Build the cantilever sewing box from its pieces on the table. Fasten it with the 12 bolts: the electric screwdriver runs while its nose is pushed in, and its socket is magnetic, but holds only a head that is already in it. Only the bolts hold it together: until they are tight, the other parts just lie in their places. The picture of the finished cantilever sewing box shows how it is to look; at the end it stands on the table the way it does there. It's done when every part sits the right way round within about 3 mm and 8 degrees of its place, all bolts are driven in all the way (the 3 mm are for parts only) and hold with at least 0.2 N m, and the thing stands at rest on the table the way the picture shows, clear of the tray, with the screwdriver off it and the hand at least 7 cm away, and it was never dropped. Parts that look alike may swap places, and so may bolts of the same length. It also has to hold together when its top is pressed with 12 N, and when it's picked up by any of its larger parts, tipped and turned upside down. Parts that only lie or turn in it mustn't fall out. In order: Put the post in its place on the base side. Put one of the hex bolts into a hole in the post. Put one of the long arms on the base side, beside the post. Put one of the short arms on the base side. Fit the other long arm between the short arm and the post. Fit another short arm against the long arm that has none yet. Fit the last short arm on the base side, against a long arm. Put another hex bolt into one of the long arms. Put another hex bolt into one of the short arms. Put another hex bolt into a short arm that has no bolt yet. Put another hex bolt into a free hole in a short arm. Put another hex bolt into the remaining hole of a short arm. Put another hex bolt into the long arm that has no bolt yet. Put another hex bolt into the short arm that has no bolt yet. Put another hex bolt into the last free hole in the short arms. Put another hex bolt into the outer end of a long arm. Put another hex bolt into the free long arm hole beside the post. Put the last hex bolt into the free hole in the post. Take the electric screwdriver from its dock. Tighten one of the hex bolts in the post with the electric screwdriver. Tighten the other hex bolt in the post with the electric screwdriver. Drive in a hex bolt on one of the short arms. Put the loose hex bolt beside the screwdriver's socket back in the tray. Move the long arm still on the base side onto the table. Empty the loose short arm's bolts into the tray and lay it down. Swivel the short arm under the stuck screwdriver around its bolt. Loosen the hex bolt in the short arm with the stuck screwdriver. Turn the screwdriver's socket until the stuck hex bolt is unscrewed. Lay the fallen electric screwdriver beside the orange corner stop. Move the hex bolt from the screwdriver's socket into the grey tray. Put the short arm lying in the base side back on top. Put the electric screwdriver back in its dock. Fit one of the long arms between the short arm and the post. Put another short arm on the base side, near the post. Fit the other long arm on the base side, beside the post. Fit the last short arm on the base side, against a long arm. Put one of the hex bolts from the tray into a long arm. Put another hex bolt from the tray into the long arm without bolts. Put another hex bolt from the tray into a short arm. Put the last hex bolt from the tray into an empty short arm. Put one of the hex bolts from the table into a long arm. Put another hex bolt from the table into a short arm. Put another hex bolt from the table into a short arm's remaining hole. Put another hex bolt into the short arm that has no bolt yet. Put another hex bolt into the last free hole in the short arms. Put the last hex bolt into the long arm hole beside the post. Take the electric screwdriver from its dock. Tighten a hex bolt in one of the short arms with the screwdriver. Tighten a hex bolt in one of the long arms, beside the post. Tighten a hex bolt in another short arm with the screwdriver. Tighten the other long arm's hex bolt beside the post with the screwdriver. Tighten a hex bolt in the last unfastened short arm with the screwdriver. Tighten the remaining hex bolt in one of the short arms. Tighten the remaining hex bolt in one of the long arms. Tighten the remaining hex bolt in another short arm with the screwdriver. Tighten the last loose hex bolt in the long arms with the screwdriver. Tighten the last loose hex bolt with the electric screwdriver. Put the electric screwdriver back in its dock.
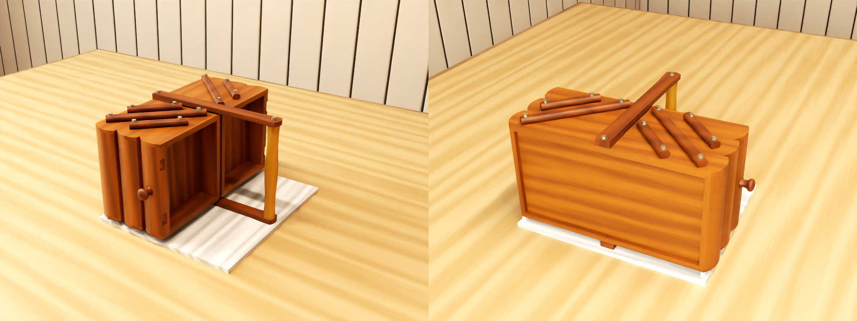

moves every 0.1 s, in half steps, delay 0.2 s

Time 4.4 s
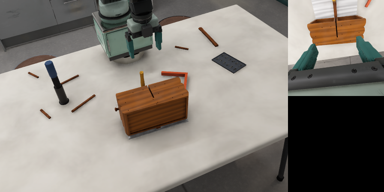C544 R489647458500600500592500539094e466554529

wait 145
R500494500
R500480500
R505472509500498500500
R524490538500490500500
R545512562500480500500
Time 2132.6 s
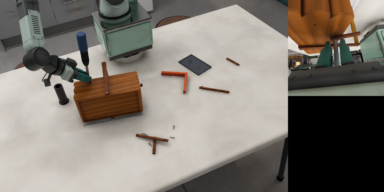C544 R426685473561573531454500589022e386594519

R500500500500534500500
R500500500500534500500
R499500501500532500500
R499500501500532500500
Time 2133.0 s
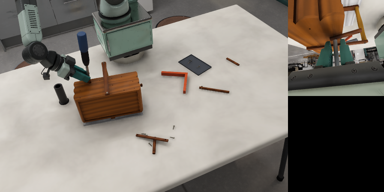C544 R426685473567573515478500598022e383590526

R501500501500532500500
R501500501500532500500
R499500501500532500500
R499498501500532500500
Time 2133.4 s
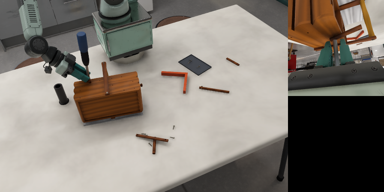C544 R426685473569573498503500600022e381587533

R501498501500534500500
R501500501500534500500
R499500501500532500500
R499500501499532501500
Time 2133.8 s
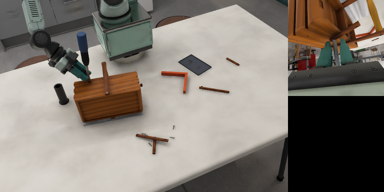C544 R426685473566573481528500596022e380583540

R501500501500532500500
R501500501500530500500
R500500500500518500500
hold
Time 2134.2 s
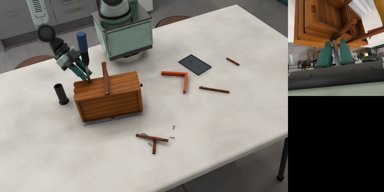C544 R426685473559573466550500587022e379581546

hold
hold
Re507494493
hold
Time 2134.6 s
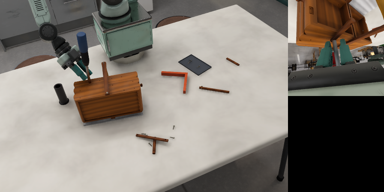C544 R426685473559573465552500585022e379581547

hold
hold
hold
hold
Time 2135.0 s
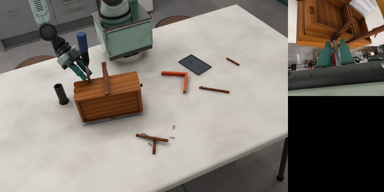C544 R426685473559573465552500586022e380581546

hold
hold
hold
hold
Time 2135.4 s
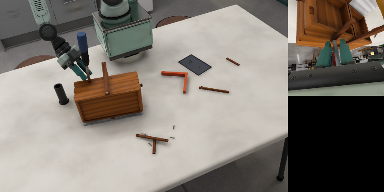C544 R426685473559573465552500586022e380581546

hold
hold
hold
hold
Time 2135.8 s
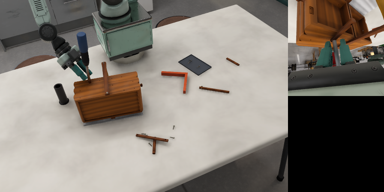C544 R426685473559573465552500586022e380581546

hold
hold
hold
hold
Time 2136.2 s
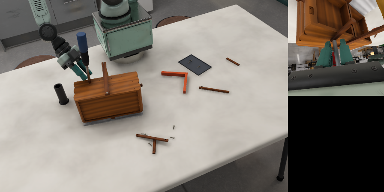C544 R426685473559573465552500586022e380581546

hold
hold
hold
hold
